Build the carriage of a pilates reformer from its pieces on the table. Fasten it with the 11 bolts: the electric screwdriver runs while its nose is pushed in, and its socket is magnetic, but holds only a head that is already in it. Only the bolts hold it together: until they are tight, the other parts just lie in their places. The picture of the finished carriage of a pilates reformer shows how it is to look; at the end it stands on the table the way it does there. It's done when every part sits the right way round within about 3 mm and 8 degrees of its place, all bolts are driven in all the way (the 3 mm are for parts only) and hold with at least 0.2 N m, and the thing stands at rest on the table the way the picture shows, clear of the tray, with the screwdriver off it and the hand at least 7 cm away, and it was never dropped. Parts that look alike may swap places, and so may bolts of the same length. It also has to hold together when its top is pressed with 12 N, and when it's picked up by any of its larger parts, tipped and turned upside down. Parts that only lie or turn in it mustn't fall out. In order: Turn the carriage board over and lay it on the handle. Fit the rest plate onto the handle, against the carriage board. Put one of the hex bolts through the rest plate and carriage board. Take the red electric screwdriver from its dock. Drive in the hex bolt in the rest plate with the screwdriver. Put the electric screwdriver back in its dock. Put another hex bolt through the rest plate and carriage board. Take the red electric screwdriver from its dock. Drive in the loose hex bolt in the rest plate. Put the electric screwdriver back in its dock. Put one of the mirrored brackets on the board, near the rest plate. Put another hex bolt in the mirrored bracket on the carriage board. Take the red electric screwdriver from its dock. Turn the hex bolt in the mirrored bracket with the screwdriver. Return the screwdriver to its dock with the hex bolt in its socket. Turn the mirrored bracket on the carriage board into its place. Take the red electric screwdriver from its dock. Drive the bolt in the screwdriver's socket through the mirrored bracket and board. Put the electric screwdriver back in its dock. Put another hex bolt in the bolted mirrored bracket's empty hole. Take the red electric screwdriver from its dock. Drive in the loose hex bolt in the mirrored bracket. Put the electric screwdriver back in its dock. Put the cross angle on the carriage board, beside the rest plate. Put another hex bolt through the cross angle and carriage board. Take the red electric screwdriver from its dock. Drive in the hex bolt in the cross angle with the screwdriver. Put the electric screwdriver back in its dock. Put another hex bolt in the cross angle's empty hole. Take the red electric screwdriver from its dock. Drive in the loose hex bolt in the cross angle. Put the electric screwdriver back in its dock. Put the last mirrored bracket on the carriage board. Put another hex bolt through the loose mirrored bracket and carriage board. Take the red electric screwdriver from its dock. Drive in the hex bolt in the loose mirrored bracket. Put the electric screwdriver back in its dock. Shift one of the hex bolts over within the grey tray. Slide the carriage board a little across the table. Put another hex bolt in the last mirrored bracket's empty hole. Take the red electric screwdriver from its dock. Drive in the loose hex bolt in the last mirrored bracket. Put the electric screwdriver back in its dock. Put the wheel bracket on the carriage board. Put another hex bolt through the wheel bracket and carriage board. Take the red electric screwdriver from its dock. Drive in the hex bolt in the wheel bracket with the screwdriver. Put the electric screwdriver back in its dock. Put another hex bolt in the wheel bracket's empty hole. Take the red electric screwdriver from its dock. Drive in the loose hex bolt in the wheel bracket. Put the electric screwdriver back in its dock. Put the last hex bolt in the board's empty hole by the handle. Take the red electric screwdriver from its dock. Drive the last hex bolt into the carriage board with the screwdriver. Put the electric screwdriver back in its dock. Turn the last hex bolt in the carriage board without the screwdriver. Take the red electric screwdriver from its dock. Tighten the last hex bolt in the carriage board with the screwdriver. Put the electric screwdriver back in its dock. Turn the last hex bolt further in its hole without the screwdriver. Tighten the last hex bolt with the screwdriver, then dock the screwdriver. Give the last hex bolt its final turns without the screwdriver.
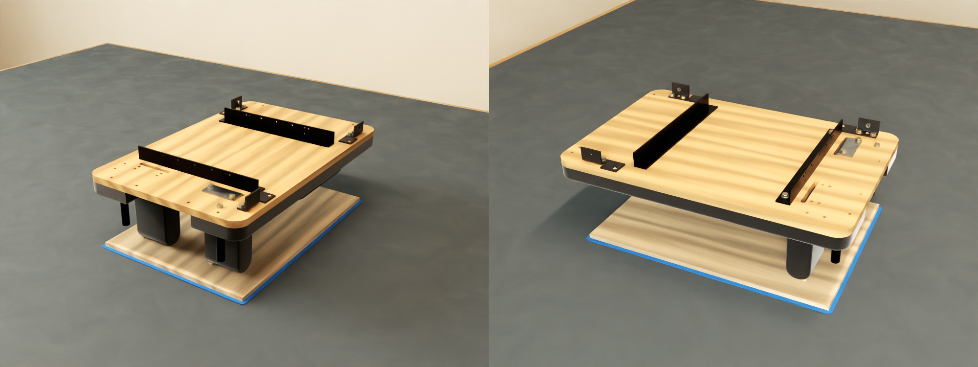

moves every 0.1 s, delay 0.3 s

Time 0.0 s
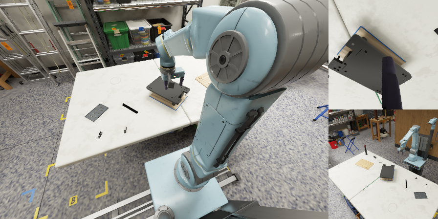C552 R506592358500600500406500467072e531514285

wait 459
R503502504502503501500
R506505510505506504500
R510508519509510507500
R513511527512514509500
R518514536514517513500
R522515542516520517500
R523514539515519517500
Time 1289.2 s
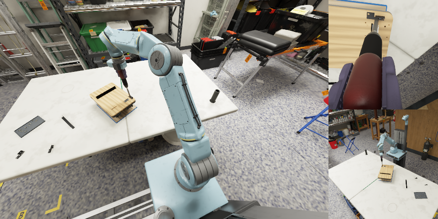C552 R443599392505600497593494464034e503547342

hold
hold
hold
hold
hold
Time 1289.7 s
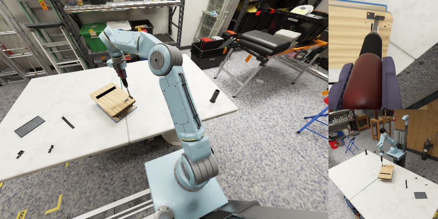C552 R443599392505600497593494464034e503547342

hold
hold
hold
hold
hold
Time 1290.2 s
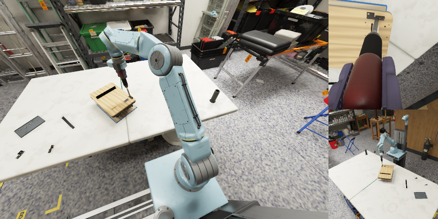C552 R443599392505600497593494464034e503547342

hold
hold
hold
hold
hold
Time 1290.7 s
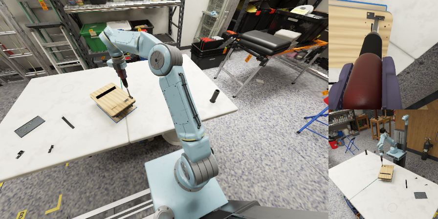C552 R443599392505600497593494464034e503547342

hold
R498501499499503502500
R497501497499519501500
R495501495500536500500
R494501494500545500500
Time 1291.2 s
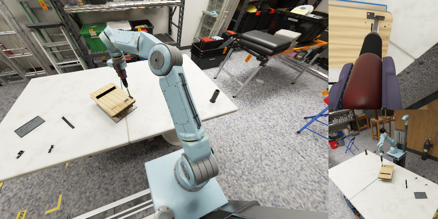C552 R443599392505600497593494464034e503547342

R494500495500546499500
R493500496500546499500e495501498
R492500496500547499500
R491500497500546499500
R491500498500546499500
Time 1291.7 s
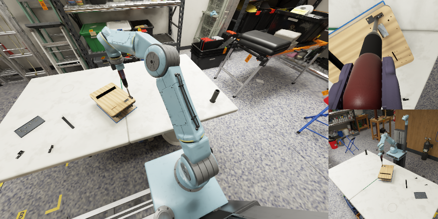C552 R441598390506600495547493412034e500546339

R491500500500547499500
R491500501500546499500
R492500502499546499500
R493501502500547499500
R494501503499547499500
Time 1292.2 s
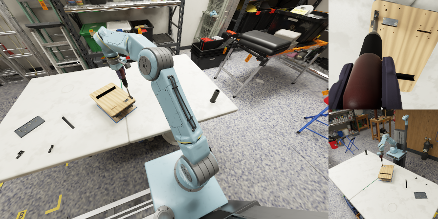C552 R437599390506600494462497407034e495547338

R494501504499543500500
R496501502498527501500
R497500499498510502500
hold
hold
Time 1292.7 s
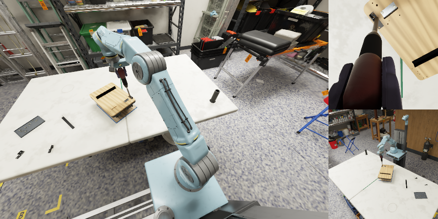C552 R435599392505600492407502463034e489551337

hold
hold
hold
hold
hold
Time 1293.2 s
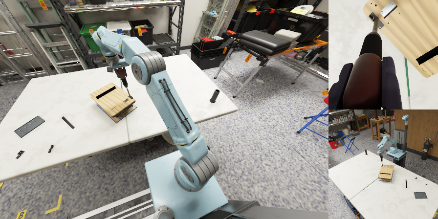C552 R435599392505600493406503467034e488551337

hold
hold
hold
hold
hold
